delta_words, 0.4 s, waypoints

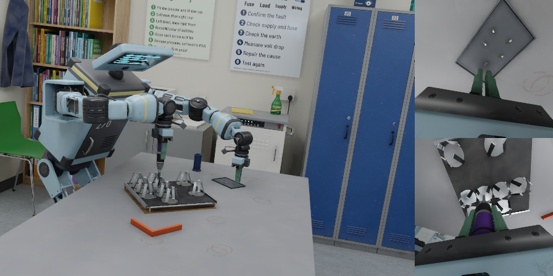R -146 466 1856, 1 100 0, 44 0 -90, 33. L 216 618 2126, -1 100 0, 39 0 92, 7. Base. Camera 649, 2 20 98, 99 -11 0

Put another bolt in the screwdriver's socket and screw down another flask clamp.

R right 1 down 5 near 1 tipaway 0 close 33 L left 3 down 4 away 2 open 1 B500500500
